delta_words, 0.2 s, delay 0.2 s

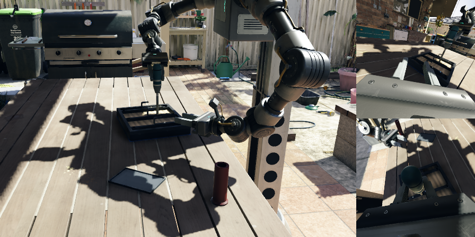R -83 333 1418, 15 63 -76, -98 0 -19, 36. L 19 412 1139, -85 2 53, 53 -1 85, 40. Base. Camera 543, 1 34 94, 100 -2 0

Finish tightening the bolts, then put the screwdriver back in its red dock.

R down 5 away 1 tipaway 0 close 10 L right 0 B500500500
